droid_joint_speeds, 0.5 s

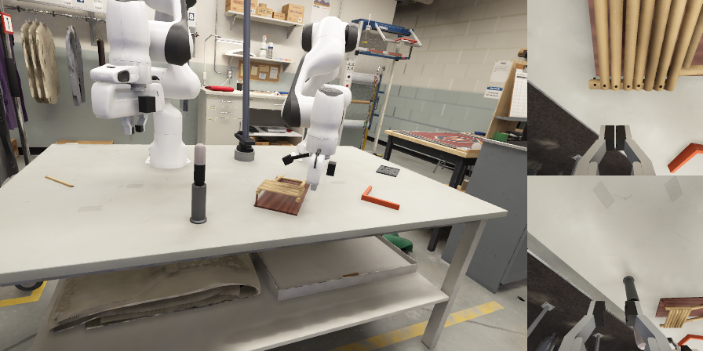R joints -27 -6 14 139 2 47 -66, 521 -463 247, 0 1 -100, -77 63 1, 22. L joints 40 32 -9 111 8 37 79, 594 37 99, 0 0 -100, -79 61 0, 1. Camera 1292 -426 406, -87 36 -33, 35 93 10

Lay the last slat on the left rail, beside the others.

[-0.15, -0.06, -0.22, 0.40, -0.01, -0.34, -0.28, 0.73, -0.22, -0.31, -0.09, 0.34, -0.01, -0.02, -0.31, 0.93]
